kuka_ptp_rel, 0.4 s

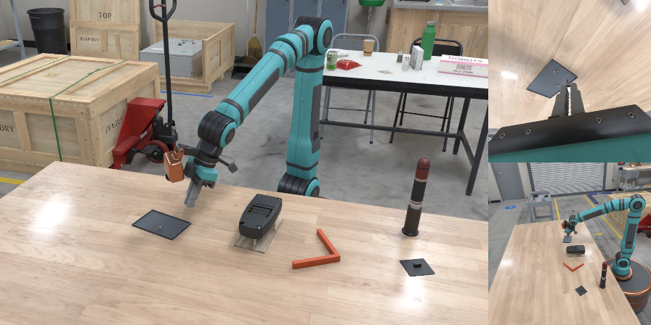R joints 20 -6 119 -14 47 36, 593 -241 100, 26 -29 -92, 74 67 0, 6. Camera 1648 191 787, -87 -23 -44, -26 97 1

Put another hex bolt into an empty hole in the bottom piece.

PTP_REL {A1 -0.30, A2 -2.69, A3 3.35, A4 6.06, A5 -8.90, A6 -17.32}
GRIP(0.1)
